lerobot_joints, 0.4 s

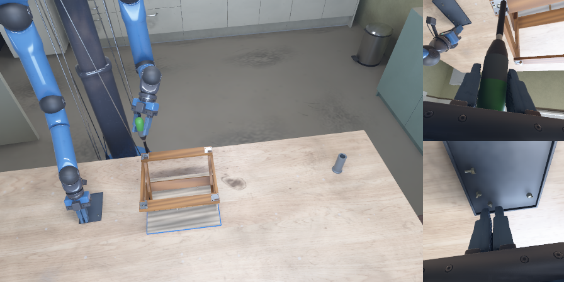R joints 8 9 60 -4 -46 10, 531 -287 784, 36 -10 -93, 26 96 0, 8. L joints -10 -3 127 25 -91 -32, 472 54 1109, 42 -50 -76, 76 64 -1, 38. Torso joints 832. Base. Camera 1428 -93 2051, -60 29 -74, 46 89 -3
{"right_j1.pos": 7.6, "right_j2.pos": 8.6, "right_j3.pos": 59.9, "right_j4.pos": -4.0, "right_j5.pos": -46.3, "right_j6.pos": 9.9, "right_grip.pos": 8, "left_j1.pos": -9.5, "left_j2.pos": -2.9, "left_j3.pos": 126.8, "left_j4.pos": 25.2, "left_j5.pos": -90.8, "left_j6.pos": -32.2, "left_grip.pos": 40, "t1.pos": 832.0, "forward.pos": 0.0, "left.pos": 0.0, "turn_left.pos": 0.0}

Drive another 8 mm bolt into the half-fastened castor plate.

{"right_j1.pos": 7.6, "right_j2.pos": 9.2, "right_j3.pos": 57.7, "right_j4.pos": -4.1, "right_j5.pos": -44.8, "right_j6.pos": 10.0, "right_grip.pos": 9, "left_j1.pos": -9.5, "left_j2.pos": -3.1, "left_j3.pos": 126.5, "left_j4.pos": 25.2, "left_j5.pos": -90.3, "left_j6.pos": -32.4, "left_grip.pos": 30, "t1.pos": 832.1, "forward.pos": -0.1, "left.pos": -0.1, "turn_left.pos": 0.0}
